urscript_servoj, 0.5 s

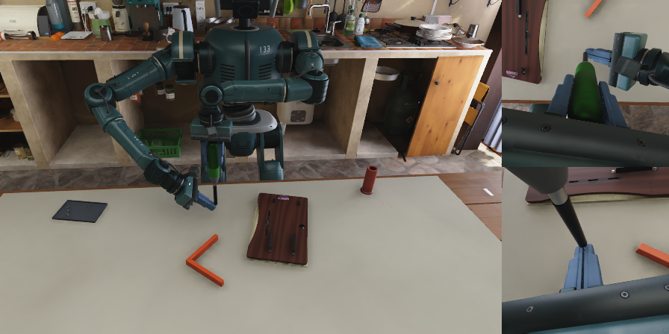R joints 68 54 -105 96 -49 36 -85, 420 -136 827, 1 75 -67, 100 0 1, 0. L joints 90 -7 -87 74 -91 93 69, 420 -123 1006, 0 1 -100, -22 -98 -1, 32. Torso joints 424. Base. Camera 1277 -111 1543, -83 10 -55, 10 99 2
servoj([1.1952, 0.9439, -1.8271, 1.6671, -0.8561, 0.6208, -1.4750]) # right
rq_move(254) # right
servoj([1.5681, -0.1292, -1.5171, 1.2930, -1.5924, 1.6280, 1.2037]) # left
rq_move(180) # left
set_torso([0.424])
set_base([0.000, 0.000, 0.0000])

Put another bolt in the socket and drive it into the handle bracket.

servoj([1.1937, 0.9460, -1.8240, 1.6690, -0.8525, 0.6221, -1.4788]) # right
servoj([1.5661, -0.1260, -1.5154, 1.2954, -1.5911, 1.6243, 1.2033]) # left
rq_move(255) # left
